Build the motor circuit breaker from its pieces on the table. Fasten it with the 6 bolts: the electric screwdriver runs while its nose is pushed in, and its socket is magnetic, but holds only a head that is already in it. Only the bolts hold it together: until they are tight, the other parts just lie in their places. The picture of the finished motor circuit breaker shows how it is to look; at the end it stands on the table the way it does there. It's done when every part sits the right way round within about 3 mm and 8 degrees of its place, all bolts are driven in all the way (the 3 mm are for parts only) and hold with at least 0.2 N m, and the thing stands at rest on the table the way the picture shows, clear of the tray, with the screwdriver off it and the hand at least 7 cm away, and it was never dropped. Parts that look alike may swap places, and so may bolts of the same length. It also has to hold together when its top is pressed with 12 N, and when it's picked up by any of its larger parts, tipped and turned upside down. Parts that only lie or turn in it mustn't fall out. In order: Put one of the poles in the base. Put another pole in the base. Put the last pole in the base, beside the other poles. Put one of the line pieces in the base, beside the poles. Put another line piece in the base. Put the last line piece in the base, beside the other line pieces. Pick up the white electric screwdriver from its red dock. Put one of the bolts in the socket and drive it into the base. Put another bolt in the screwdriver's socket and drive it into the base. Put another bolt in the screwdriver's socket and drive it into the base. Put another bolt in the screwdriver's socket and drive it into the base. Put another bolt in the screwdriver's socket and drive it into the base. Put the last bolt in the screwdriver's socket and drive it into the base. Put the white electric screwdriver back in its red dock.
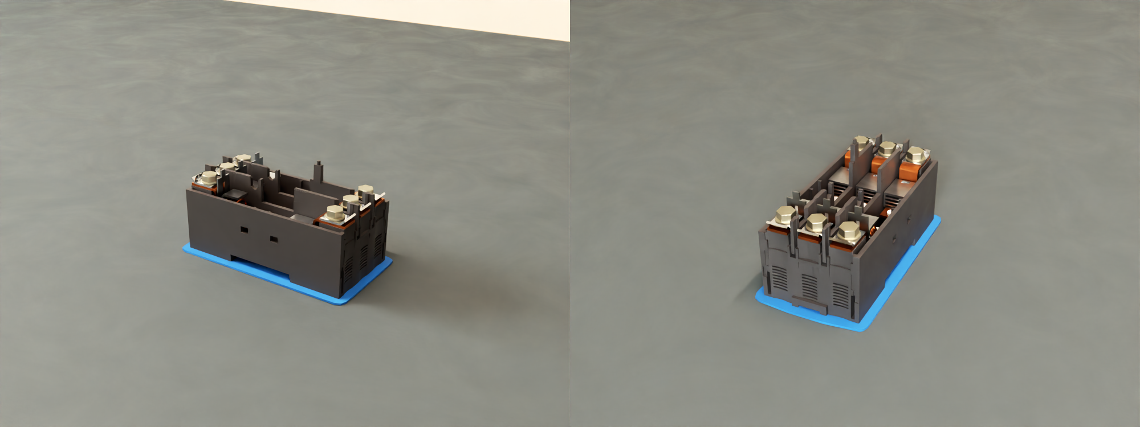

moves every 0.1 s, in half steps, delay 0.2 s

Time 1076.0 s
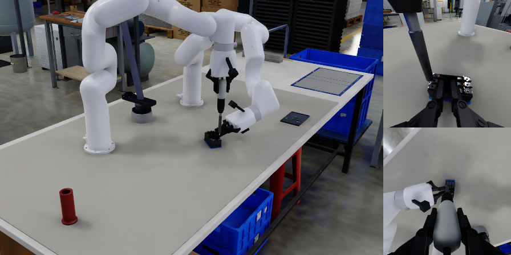C525 R532636632500600500406501466036e425560624 L532687641415534460458500591013e549585725

R501508498
R503508499
R500508500
R499508502
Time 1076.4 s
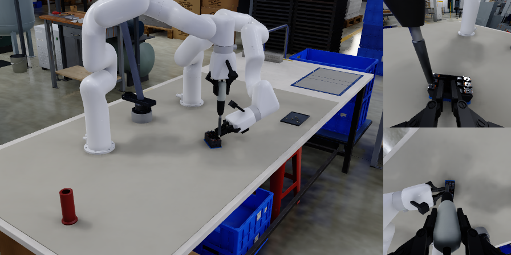C525 R532638632500600500406501466036e426560624 L532687641415534460458500591013e549585725

R499504502
R500502500
R500502500
hold
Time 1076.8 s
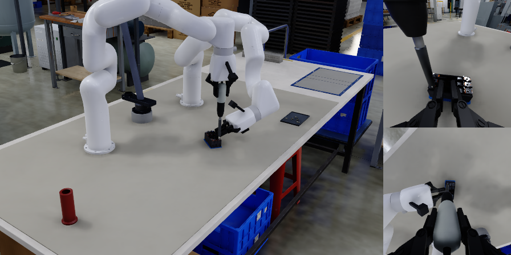C525 R531640632500600500406500466036e426560624 L532687641415534460458500591013e549585725

R500502500
R498504499
R500498500 L500500500
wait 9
R500500500
hold
R499500497
hold
hold
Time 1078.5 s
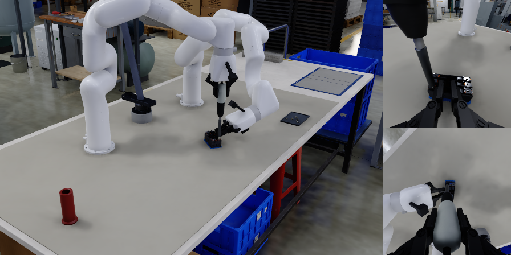C525 R532640632500600500406500466036e426560624 L532686641415534460458500591013e549585725

R496500498
hold
R499502497
hold
